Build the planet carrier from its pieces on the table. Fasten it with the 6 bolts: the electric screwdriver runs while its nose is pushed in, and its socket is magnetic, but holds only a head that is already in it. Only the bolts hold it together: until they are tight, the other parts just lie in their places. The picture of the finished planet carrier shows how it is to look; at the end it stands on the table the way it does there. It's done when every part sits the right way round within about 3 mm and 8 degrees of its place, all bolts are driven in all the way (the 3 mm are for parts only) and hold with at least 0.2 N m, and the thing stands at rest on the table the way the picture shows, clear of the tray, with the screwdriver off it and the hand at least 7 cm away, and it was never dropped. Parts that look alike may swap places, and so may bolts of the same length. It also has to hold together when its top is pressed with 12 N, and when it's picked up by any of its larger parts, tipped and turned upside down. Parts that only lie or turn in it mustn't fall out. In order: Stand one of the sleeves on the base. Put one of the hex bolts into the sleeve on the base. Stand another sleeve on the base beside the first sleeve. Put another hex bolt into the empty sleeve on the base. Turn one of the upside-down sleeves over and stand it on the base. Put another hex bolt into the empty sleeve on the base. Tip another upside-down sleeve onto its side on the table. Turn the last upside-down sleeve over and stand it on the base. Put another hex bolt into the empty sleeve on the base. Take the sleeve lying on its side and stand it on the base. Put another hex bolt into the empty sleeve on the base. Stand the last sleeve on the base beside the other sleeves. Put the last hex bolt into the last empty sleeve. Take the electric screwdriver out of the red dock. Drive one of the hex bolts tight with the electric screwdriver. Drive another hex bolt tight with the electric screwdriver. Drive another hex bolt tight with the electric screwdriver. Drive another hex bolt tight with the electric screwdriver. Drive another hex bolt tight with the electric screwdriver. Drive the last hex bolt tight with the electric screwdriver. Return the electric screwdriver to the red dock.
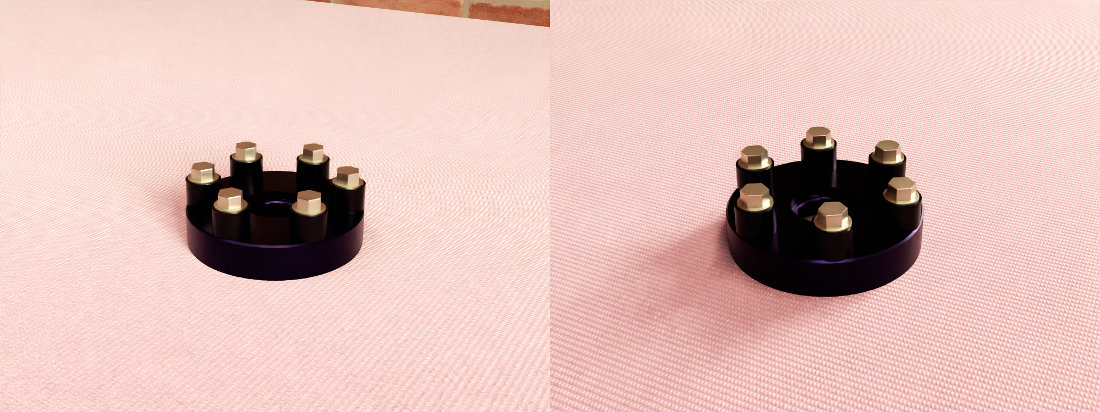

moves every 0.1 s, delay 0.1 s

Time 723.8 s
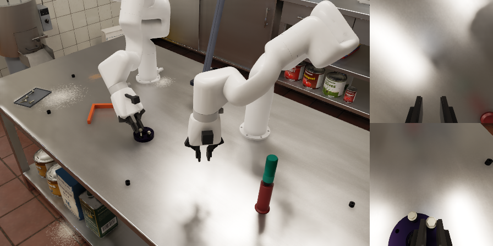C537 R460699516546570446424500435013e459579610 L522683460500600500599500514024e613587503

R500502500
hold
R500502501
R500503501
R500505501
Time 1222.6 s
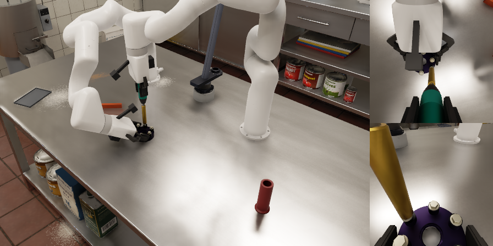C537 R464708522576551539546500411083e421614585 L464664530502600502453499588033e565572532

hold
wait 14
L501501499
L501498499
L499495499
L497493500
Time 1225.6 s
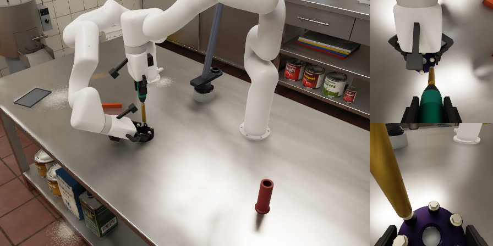C537 R464708522576551539546500411083e421614585 L463662530503600502453500588033e564572532

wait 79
L500500500
L501502500
L501503501
L501503501
L500502501
L500502500
L500502500
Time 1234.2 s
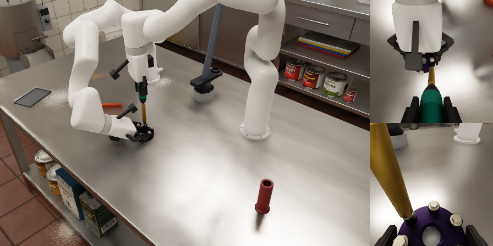C537 R464708522576551539546500411083e421614585 L464664531503600502453500588033e564572532

L500502499
L501502499
hold
L502502498
hold
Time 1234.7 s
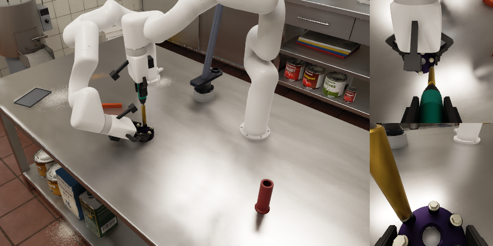C537 R464708522576551540546500411083e421614585 L464664531503600503453499588033e564572532

L503502498
hold
L502501498
hold
L501502499
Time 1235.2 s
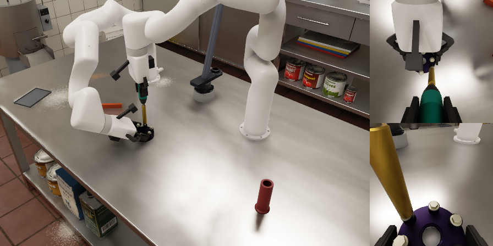C537 R464708522576551539546500411083e421614585 L464664530503600503453499588033e565572532

hold
hold
hold
hold
hold
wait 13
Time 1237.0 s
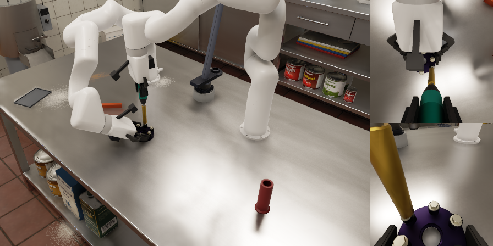C537 R464708522576551539546500411083e421614585 L464664530503600503453499588033e565572532

hold
hold
hold
hold
hold
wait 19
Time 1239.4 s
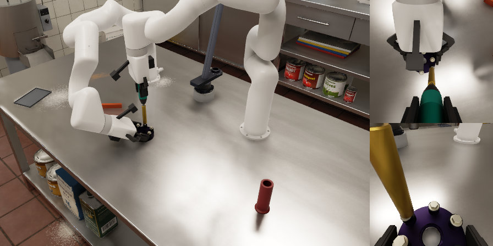C537 R464708522576551539546500411083e421614585 L464664530503600503453499588033e565572532

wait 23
L500500500
L499497500
L498495500
L497493502
L496493503
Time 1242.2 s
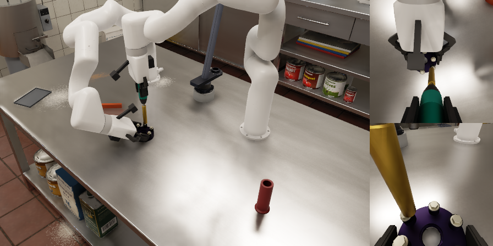C537 R464708522576551539546500411083e421614585 L464664530504600502452500588033e564572532

L498496502
hold
hold
hold
hold
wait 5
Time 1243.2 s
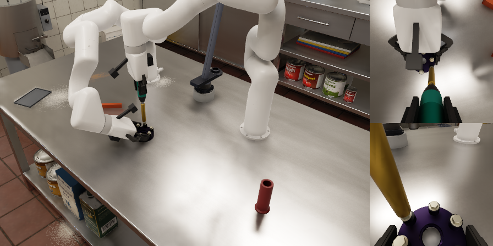C537 R464708522576551539546500411083e421614585 L463662531503600502453500588033e564572532

hold
hold
hold
hold
hold
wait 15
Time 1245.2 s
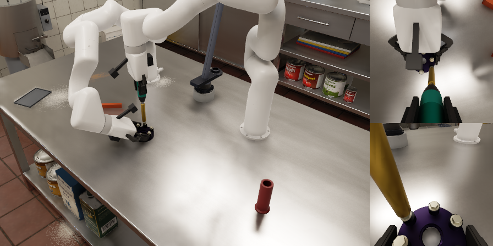C537 R464708522576551539546500411083e421614585 L463662531503600502453500588033e564572532

hold
hold
hold
hold
hold
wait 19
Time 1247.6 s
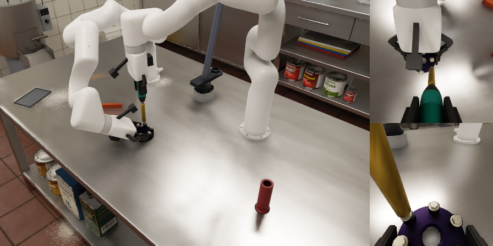C537 R464708522576551539546500411083e421614585 L463662531503600502453500588033e564572532

hold
hold
hold
hold
hold
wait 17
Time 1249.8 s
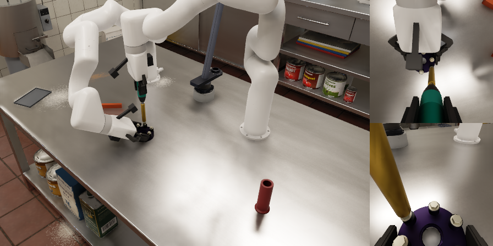C537 R464708522576551539546500411083e421614585 L463662531503600502453500588033e564572532

hold
hold
hold
hold
hold
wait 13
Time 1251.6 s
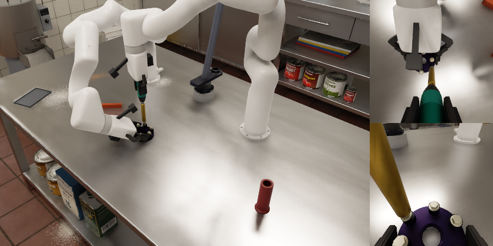C537 R464708522576551539546500411083e421614585 L463662531503600502453500588033e564572532

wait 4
L500501501
L499503501
L500503501
L500502501
L499501501
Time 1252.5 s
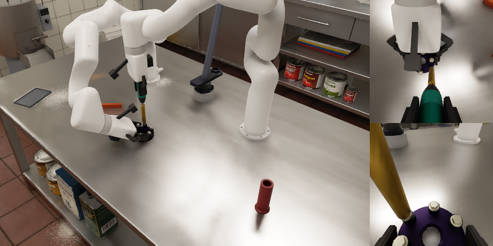C537 R464708522576552539546500411083e421614585 L463663531503600502453500588033e564572532

L500502501
L500502500
L501503499
hold
L502503499
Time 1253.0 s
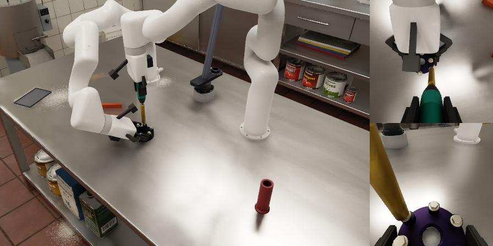C537 R464708522576552539546500411083e421614585 L463664531503600502453500588033e563572532

L503503499
L503503498
L503503498
L504503497
hold
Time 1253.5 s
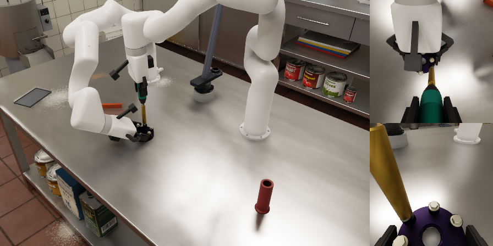C537 R464708522576551539546500411083e421614585 L464664531503600502453500588033e564572532

L503502498
hold
hold
hold
hold
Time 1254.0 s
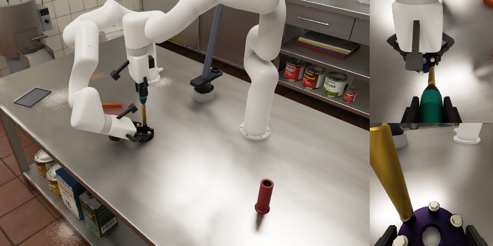C537 R464708522576551539546500411083e421614585 L464664530502600502453499588033e565572532

hold
hold
hold
hold
hold
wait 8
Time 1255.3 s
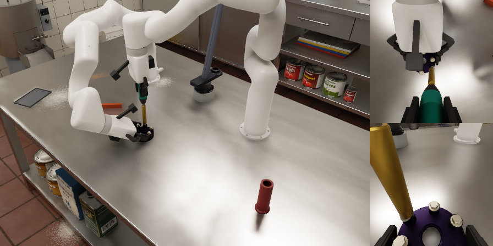C537 R464708522576551539546500411083e421614585 L464664530502600502453499588033e565572532

hold
hold
hold
hold
hold
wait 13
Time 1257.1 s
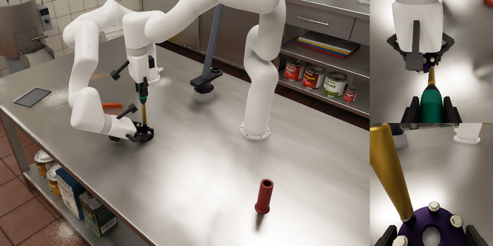C537 R464708522576551539546500411083e421614585 L464664530502600502453499588033e565572532

hold
hold
hold
hold
hold
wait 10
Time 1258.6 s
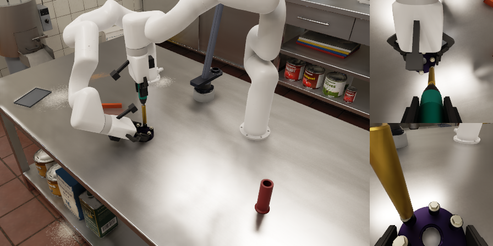C537 R464708522576551539546500411083e421614585 L464664530502600502453499588033e565572532

hold
hold
hold
hold
hold
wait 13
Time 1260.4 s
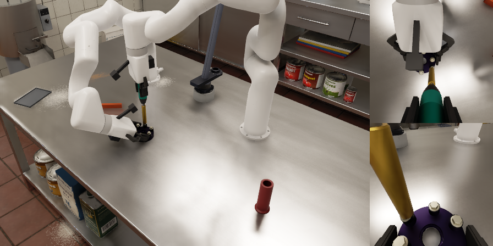C537 R464708522576552539546500411083e421614585 L464664530502600502453499588033e565572532

L501499500
L501497500
L498495503
L494494505
L492495506
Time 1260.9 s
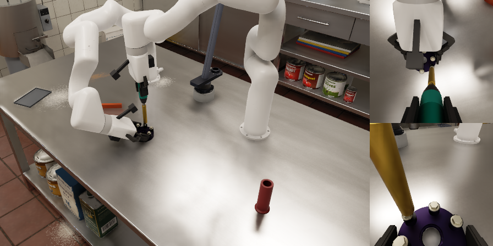C537 R464708522576552539546500411083e421614585 L464663531503600502453500588033e565572532

L492498505
L492500506
L494501505
L497503503
L498503501
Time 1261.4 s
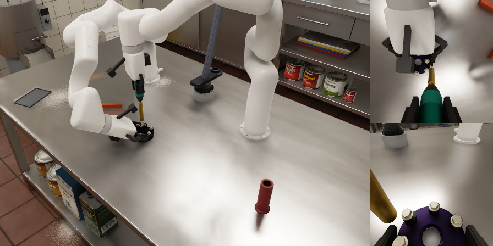C537 R464708522576552539546500411083e421614585 L460663533503600502453500588033e561573532

L500503500
L501502499
L502501498
L502499497
L503499497
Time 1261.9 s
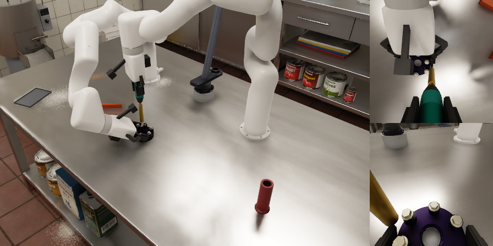C537 R464708522576552539546500411083e421614585 L461665533503600502453500588033e561573532

L503499498
L502499499
L501499499
L501499499
L501499499
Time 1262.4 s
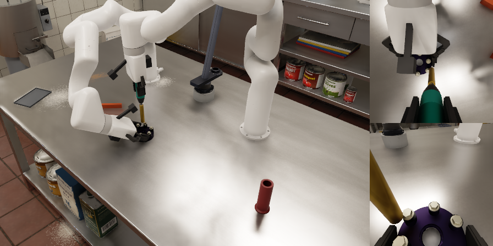C537 R464708522576552539546500411083e421614585 L462665532503600502453500588033e562573532

hold
L501498500
L500497500
L499495500
L499493500
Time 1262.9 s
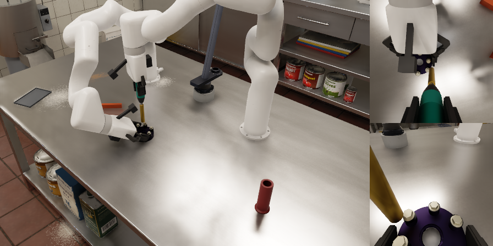C537 R464708522576552539546500411083e421614585 L462664532503600502453500588033e563573532

L500490500
L505489499
L510491497
L511494496
L508496496
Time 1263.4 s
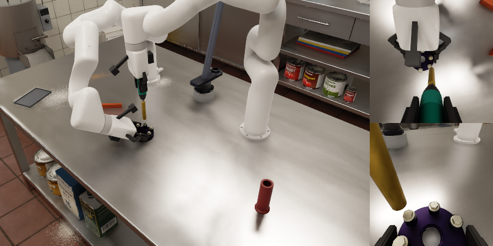C537 R464708522576551539546500411083e421614585 L464660532503600502453500588033e565572532

L504498498500500499500
hold
hold
hold
hold
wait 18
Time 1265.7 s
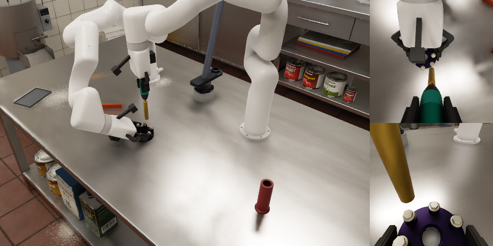C537 R464708522576551539546500411083e421614585 L466660531504600502453500588033e567572533

hold
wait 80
L498501499
L495503498
L493506497
L493506497
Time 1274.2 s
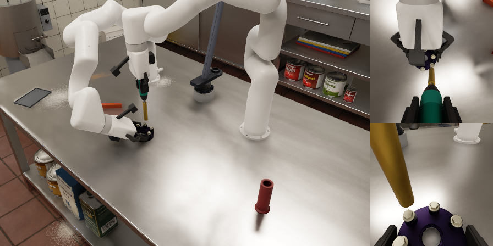C537 R464708522576552539546500411083e421614585 L465661530504600502453500588033e566572532

L496506498
L498504499
L500504500
L500504500
L500503500
